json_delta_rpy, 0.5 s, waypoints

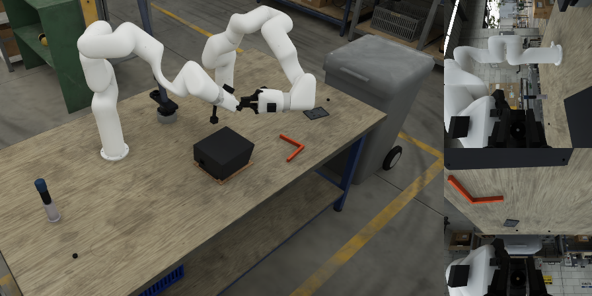R 418 82 264, 0 76 -65, -100 0 0, 16. L 423 135 259, -65 -76 -2, 2 1 -100, 16. Camera 1377 -847 1172, -57 50 -65, 66 75 1

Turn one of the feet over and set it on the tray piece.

{"right": {"position": {"x": -0.7, "y": -0.5, "z": 0.0}, "rotation": {"roll": 0.0, "pitch": 0.0, "yaw": 0.2}, "grip": 0.12}, "left": {"position": {"x": 0.8, "y": 0.4, "z": 0.0}, "grip": 0.35}}
